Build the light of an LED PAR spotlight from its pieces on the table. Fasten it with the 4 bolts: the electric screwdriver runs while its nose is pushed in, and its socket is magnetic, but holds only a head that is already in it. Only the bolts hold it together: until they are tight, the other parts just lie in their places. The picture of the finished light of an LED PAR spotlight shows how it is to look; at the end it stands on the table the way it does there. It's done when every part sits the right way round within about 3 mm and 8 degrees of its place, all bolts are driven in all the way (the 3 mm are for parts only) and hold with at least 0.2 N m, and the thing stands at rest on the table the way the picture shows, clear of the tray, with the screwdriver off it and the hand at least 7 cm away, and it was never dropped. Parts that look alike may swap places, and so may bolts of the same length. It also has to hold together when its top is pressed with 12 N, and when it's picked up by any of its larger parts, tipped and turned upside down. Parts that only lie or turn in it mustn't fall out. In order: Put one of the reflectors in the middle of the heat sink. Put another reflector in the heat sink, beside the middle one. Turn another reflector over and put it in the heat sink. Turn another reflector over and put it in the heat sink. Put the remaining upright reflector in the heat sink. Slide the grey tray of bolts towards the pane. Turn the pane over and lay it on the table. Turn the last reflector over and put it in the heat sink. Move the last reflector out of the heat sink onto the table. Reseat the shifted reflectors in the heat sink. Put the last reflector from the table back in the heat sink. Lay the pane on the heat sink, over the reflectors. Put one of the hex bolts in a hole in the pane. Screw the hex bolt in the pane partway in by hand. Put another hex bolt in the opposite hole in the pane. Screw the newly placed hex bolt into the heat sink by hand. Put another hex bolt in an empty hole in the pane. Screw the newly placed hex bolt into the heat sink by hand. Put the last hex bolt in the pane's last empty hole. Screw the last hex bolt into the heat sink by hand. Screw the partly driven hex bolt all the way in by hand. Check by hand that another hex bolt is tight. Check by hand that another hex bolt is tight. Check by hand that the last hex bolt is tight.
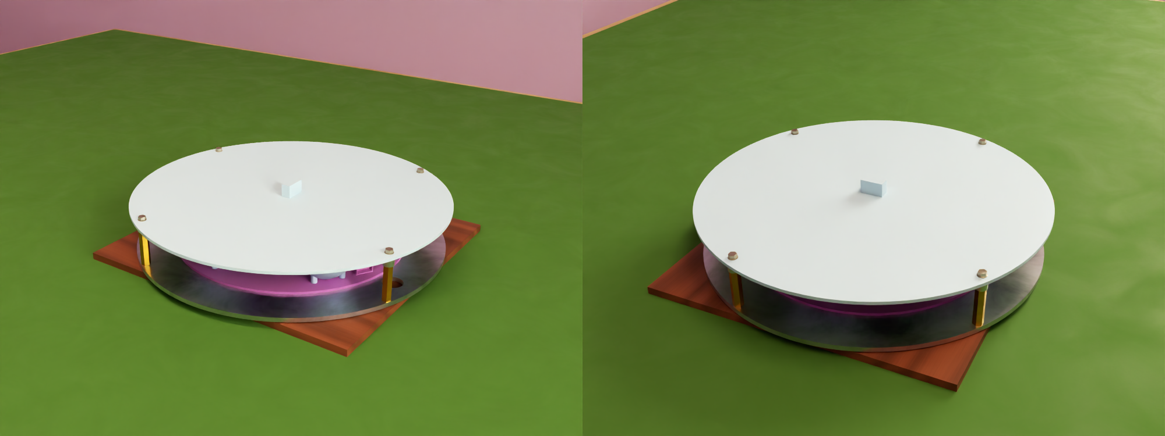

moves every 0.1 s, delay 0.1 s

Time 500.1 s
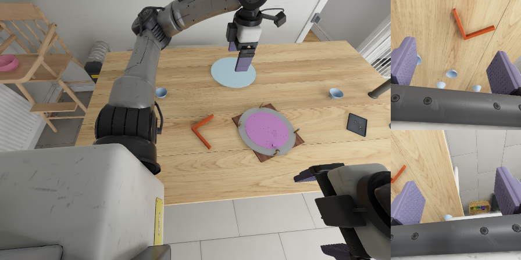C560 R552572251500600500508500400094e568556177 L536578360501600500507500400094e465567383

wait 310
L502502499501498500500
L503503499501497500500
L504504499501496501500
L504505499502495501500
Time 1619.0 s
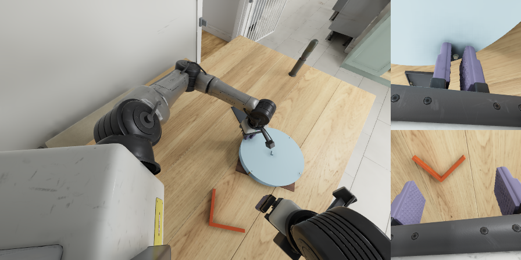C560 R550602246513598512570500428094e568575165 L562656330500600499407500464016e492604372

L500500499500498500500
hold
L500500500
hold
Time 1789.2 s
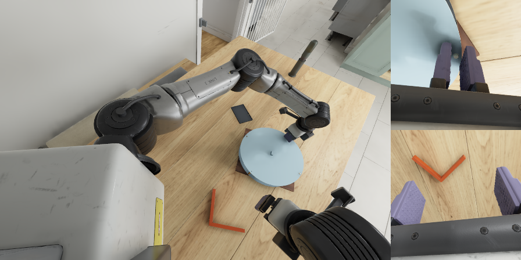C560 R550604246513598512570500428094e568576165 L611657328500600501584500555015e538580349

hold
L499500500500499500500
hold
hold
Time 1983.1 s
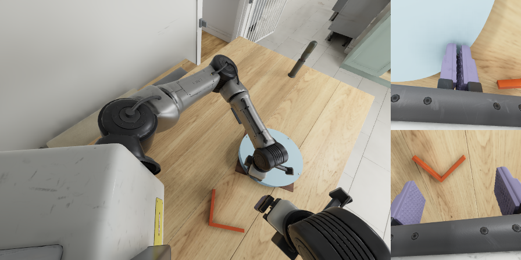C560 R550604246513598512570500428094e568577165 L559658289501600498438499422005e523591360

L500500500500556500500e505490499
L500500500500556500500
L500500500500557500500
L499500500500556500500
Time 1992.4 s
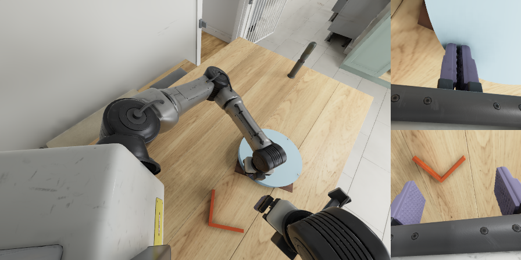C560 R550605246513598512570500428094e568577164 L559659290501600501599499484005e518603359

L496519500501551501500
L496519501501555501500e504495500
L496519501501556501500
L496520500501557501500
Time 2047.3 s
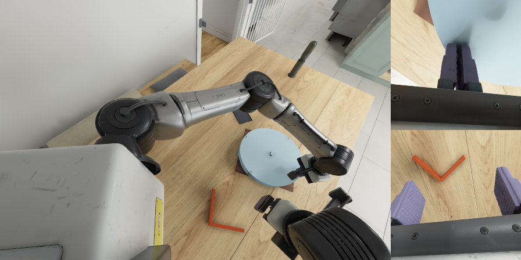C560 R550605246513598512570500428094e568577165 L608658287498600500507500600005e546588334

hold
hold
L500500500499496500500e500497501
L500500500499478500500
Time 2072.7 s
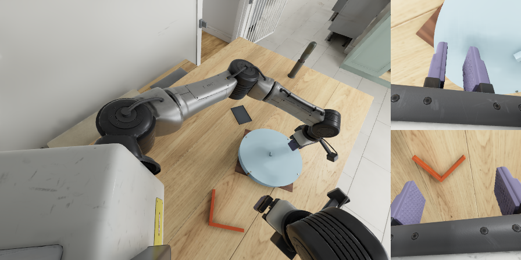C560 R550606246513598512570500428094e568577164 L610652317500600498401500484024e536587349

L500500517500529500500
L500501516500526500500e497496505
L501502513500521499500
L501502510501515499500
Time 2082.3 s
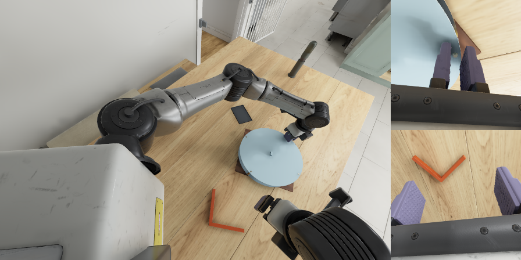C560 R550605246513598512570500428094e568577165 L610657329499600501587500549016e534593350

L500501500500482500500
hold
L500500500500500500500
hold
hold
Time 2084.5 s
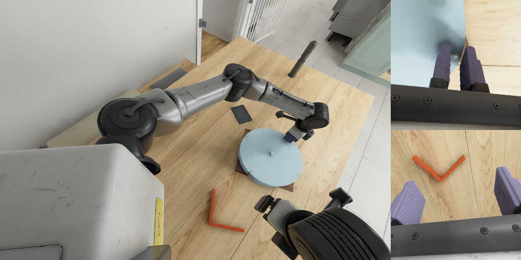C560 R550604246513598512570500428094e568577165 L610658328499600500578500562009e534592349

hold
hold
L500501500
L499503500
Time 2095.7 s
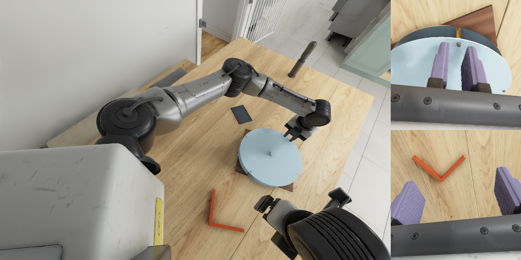C560 R550605246513598512570500428094e568577164 L606652328501600501553500415024e529588356

L454498502499528500500
L454499502499529500500
L454501502500529501500
L454501501500529501500
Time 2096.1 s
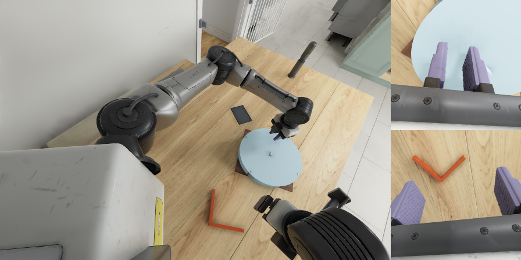C560 R550605246513598512570500428094e568577164 L588652329502600500516499401024e515585367

L456501501500529501500
L460501502500526500500
L464501502500522500500
L472501502500516501500
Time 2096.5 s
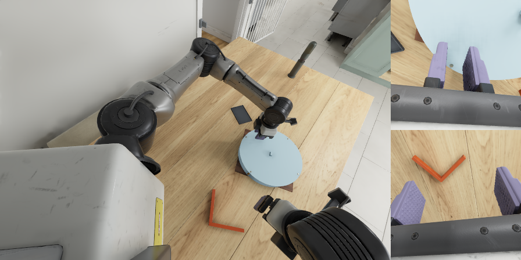C560 R550605246513598512570500428094e568577164 L570652329502600500478500403024e503583374

L480502501500512501500
L488503501499508500500
L492505501499505500500
L495505500
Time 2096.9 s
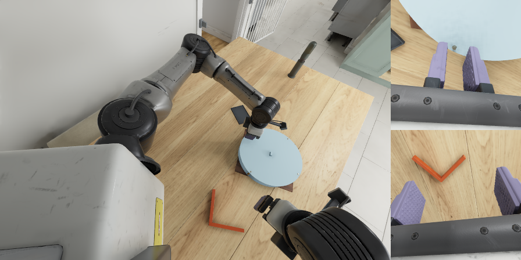C560 R550605246513598512570500428094e568577164 L563653330502600499462500407024e498583376

L498504499500501500500
L500503499
L500503499
hold
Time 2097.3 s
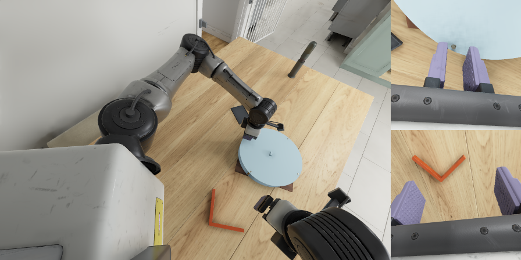C560 R550605246513598512570500428094e568577164 L562654329502600499461499408024e498583376

hold
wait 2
L500501500
hold
hold
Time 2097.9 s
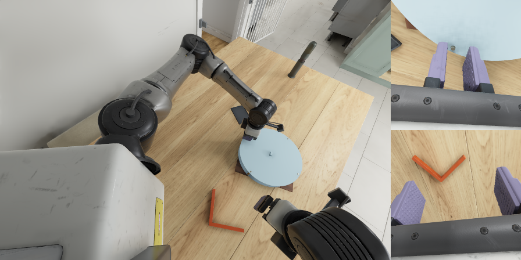C560 R550605246513598512570500428094e568577164 L562655329502600499461499408024e498583376

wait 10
L500500500500500500492
L500502501
L500506502
L500507502
L499506501e503498500
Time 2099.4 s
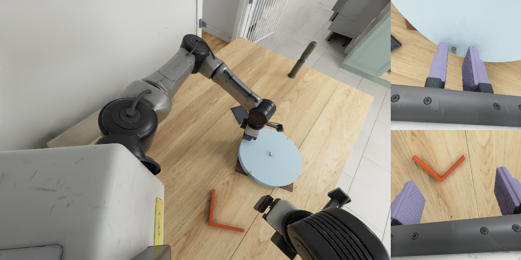C560 R550605246513598512570500428094e568577164 L562657330501600499461499408016e498584376

L499504501
L500502502501500500500
L500501501
hold
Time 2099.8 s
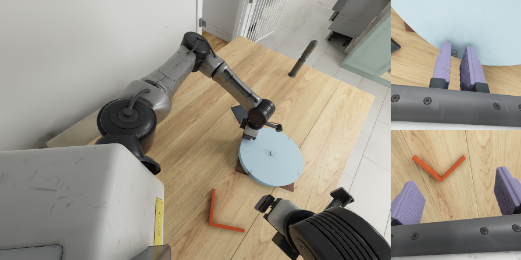C560 R550604246513598512570500428094e568576165 L562656330501600499461500408016e499582376

hold
hold
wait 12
L500500500500505500500
L500500500500512500500
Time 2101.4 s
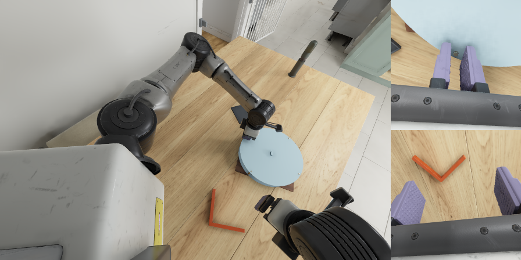C560 R550604246513598512570500428094e568576165 L561657330501600500460500408016e499582376

L500500500500526500500
L500500500500540500500
L500500500500548500500
L500501500500551500500
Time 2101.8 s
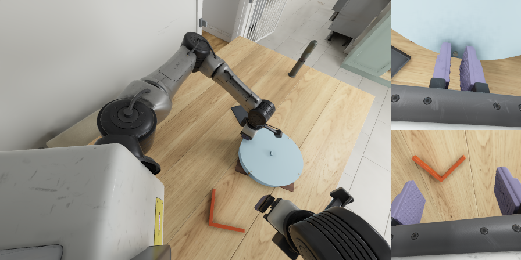C560 R550604246513598512570500428094e568576165 L561657330501600499426500433016e499582376

L499501500500552500500e502496500
L500500500500551500500
L500499500500537500500
hold
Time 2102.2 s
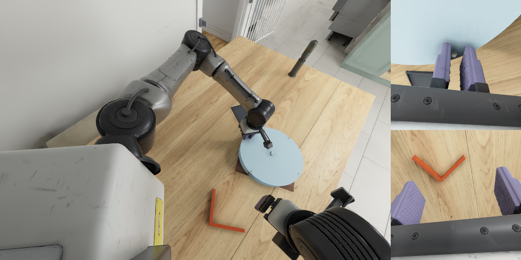C560 R550603246513598512570500428094e568576165 L561656330501600498400501499016e500580376

hold
L500500500500500500500
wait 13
L500500500500499500500
L500500500500493500500
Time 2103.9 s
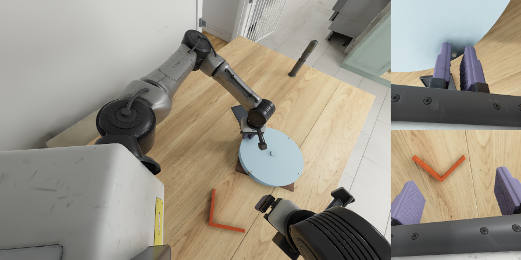C560 R550603246513598512570500428094e568576165 L561656330500600498400500506016e500580376

L500500500500483500500
L500500500500468500500
L500501500500455500500
L500501500500449500500e500501500
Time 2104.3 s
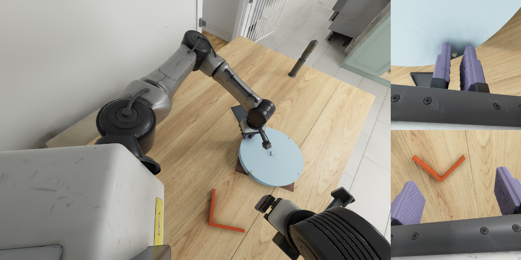C560 R550603246513598512570500428094e568576165 L561656330501600498404500473016e499581376

L500500500500448500500
L501499500500448500500
L500500500500447500500
L500500500500447500500
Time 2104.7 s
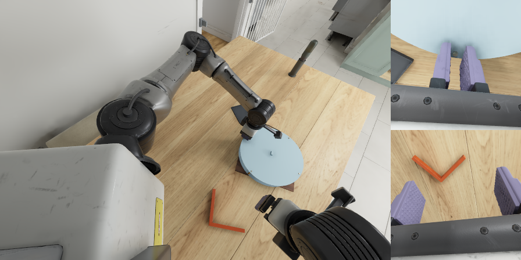C560 R550603246513598512570500428094e568576165 L562656330501600499448500415016e499582376

L500500500500448500500e500500500
L500500500500448500500
L500500500500448500500
L499500500499448500500
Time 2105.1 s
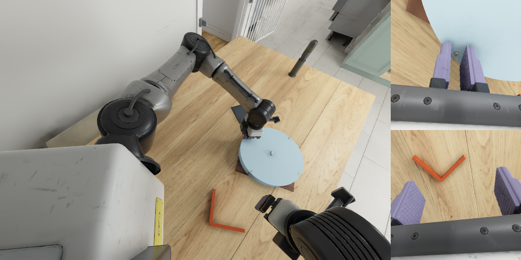C560 R550603246513598512570500428094e568576165 L562656331501600500520500402016e499583376

L500500500500447500500
L500500500500447500500e500500500
L501500500500448500500
L500500500500448500500
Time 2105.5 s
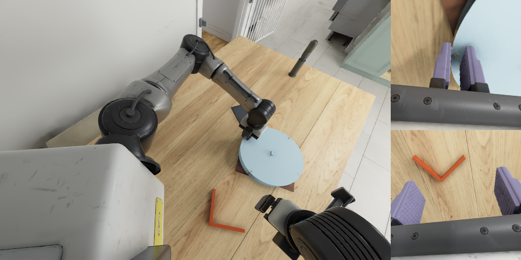C560 R550603246513598512570500428094e568576165 L561656331501600501582500442016e498583376

L500500500500447500500
L499500500500447500500
L500500500500453500500
L500500500500471500500
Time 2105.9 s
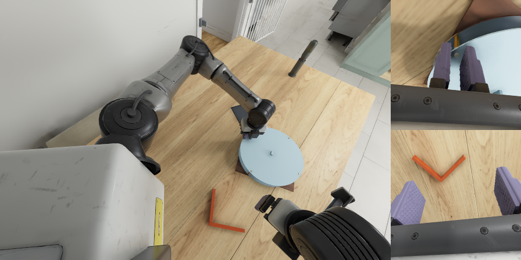C560 R550603246513598512570500428094e568576165 L561656331499600501599500513016e498585376

L500500500500489500500
hold
hold
hold
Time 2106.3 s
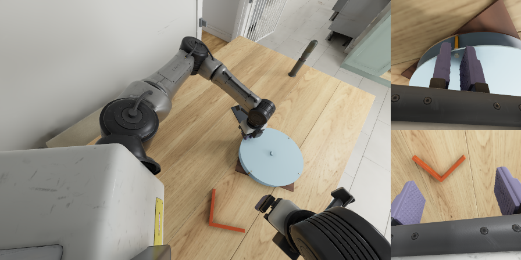C560 R550603246513598512570500428094e568576165 L561656331499600501595501530016e497585376

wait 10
L501501500
L502501499
L502501499500500499484
hold
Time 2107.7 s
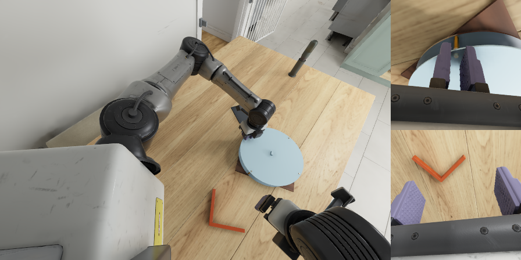C560 R550603246513598512570500428094e568576165 L561657331500600501595500530016e498586376

hold
hold
hold
hold
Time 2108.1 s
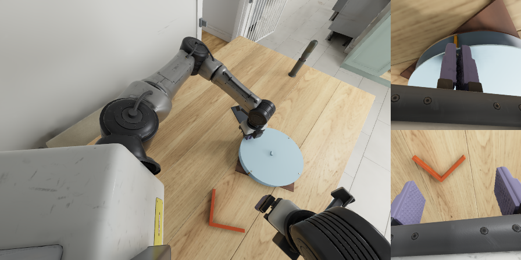C560 R550603246513598512570500428094e568576165 L561657331500600501595500530005e498585376

L500502500
L499506500e502499499
L500500500
hold
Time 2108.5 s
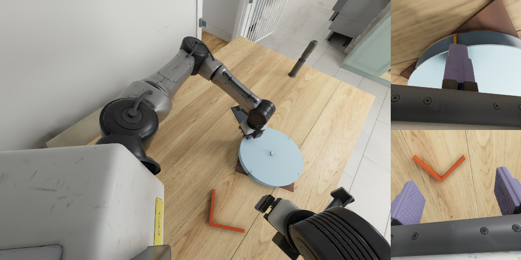C560 R550604246513598512570500428094e568576165 L561657331500600501595500530000e498585376

hold
hold
hold
hold
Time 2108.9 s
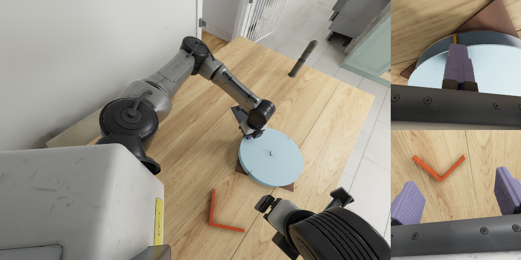C560 R550604246513598512570500428094e568576165 L562657331500600501595500530000e498585376

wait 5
L499503499
L498506499500500501500
L498504499
L499500500
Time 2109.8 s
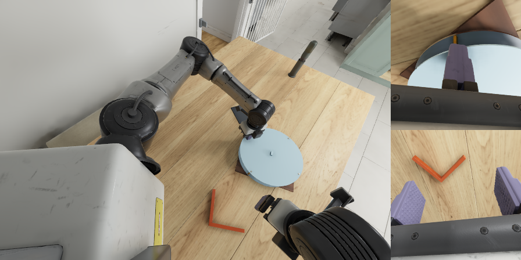C560 R550604246513598512570500428094e568576164 L561657331500600501595500530000e498585376

L499498499
L499497499500500500516
hold
hold
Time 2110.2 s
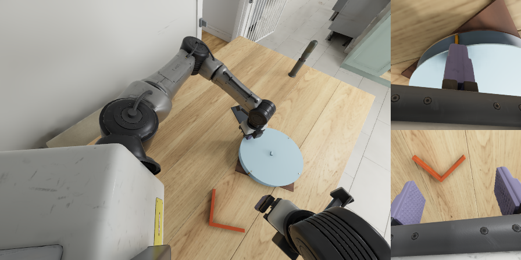C560 R550604246513598512570500428094e568576165 L561656331499600501595500530000e498585376

L500500500
hold
hold
hold
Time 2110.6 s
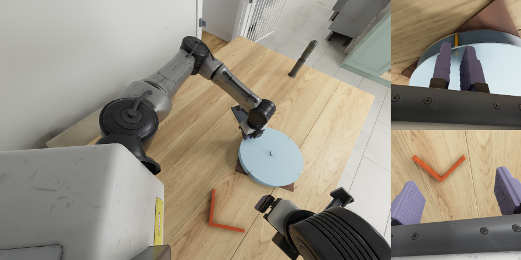C560 R550604246513598512570500428094e568576165 L561656331499600501595500530016e498585376

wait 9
L500503500
L500505500500500500484
L500505500
hold
hold
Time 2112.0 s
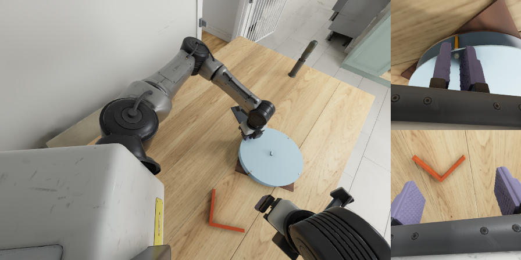C560 R550604246513598512570500428094e568576165 L561658331499600501595500530016e498586376

hold
hold
hold
hold
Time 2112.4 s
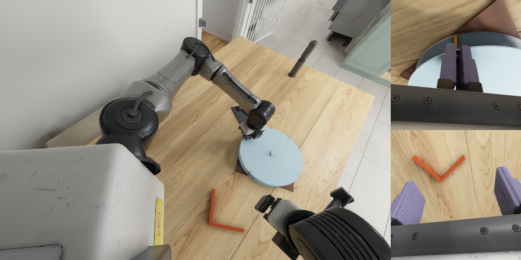C560 R550604246513598512570500428094e568576165 L561658331499600501595500530005e498586376

hold
L499502500
L499503500
L498506500
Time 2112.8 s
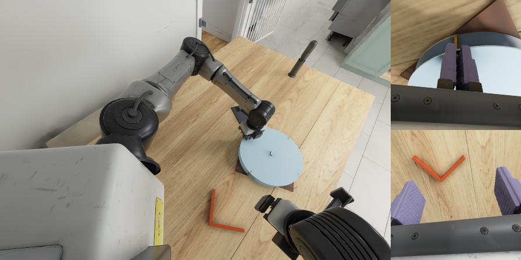C560 R550604246513598512570500428094e568576165 L561658331499600501595500530005e498586376

L498508499
L498510499
L497511499
hold
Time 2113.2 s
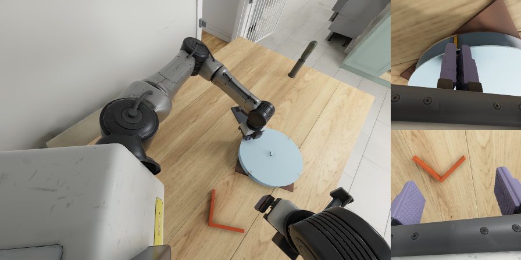C560 R550604246513598512570500428094e568576164 L561658331500600501595500530005e498586376

L497512499
hold
hold
hold
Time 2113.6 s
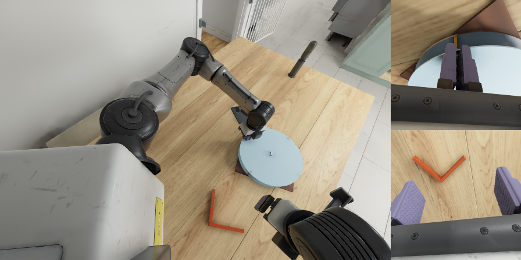C560 R550604246513598512570500428094e568576164 L561658331500600501595500530005e498586376

hold
hold
hold
hold
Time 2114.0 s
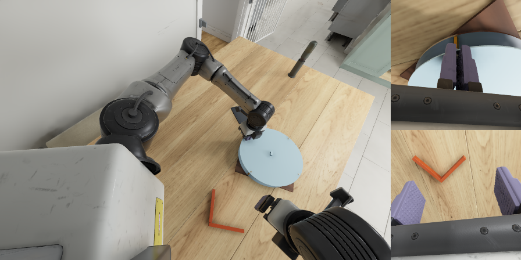C560 R550604246513598512570500428094e568576164 L561658331500600501595500530005e498586376

hold
hold
L497513498
L496515498
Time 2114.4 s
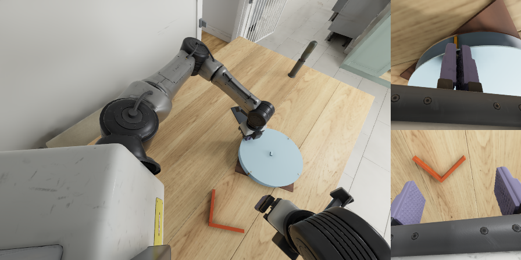C560 R550604246513598512570500428094e568576164 L561658331500600501595500530005e498586376

L496517498
L496519498500503501500
L495519498500522501500
L495519498500542501500
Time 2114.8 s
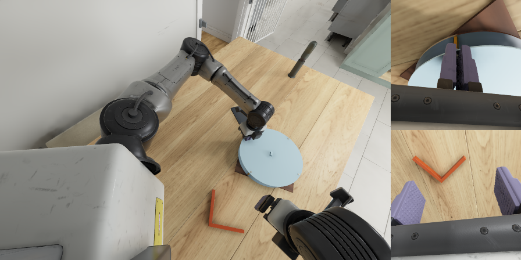C560 R550604246513598512570500428094e568576164 L561658331500600501596500526005e498586376

L495519498500553501500
L495519498500556501500
L496520498500556502500
L496520498500556502500
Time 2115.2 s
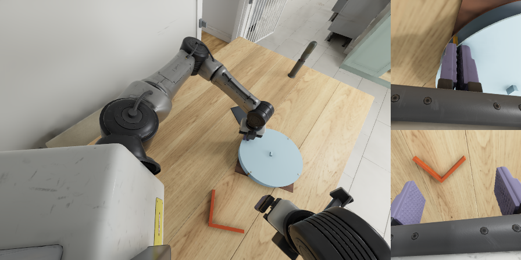C560 R550604246513598512570500428094e568576164 L561658331502600501589499455005e498585376

L496520498500557501500e505502498
L496519498500553501500
L496515498500535501500
L497510498
